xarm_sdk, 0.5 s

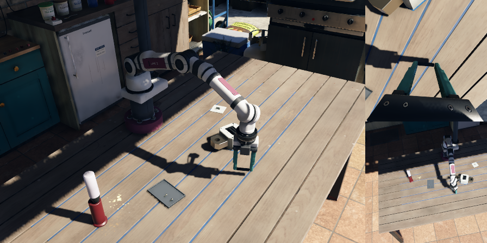R 531 -54 38, -6 8 -100, 89 45 -1, 45. Camera 943 -900 860, -52 65 -56, 80 60 -4
arm.set_servo_cartesian([531.5, -53.7, 38.5, -179.1, -5.5, 116.6])
arm.set_gripper_position(483)

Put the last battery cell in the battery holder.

arm.set_servo_cartesian([498.7, -28.1, 39.1, -178.6, 4.1, 100.7])
arm.set_gripper_position(420)
